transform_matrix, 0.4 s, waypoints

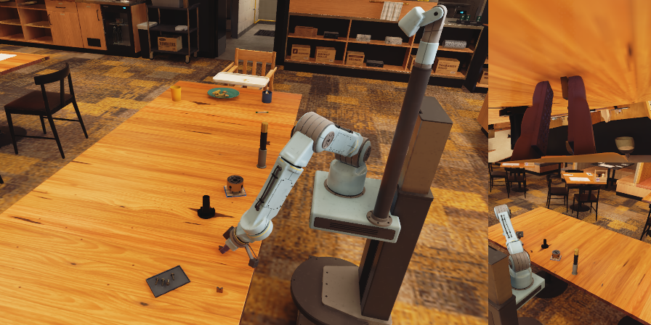R 454 427 17, 55 -16 -82, 28 96 0, 16. Base. Camera 223 1319 881, 17 -85 -49, -97 -22 4
matrix: -0.785 0.278 0.554 0.454 0.228 0.960 -0.159 0.427 -0.576 0.001 -0.817 0.017; gripper: 0.016
base: 0.000 0.000 0.000

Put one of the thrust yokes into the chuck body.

matrix: -0.785 0.278 0.554 0.453 0.228 0.961 -0.159 0.426 -0.576 0.001 -0.817 0.017; gripper: 0.000
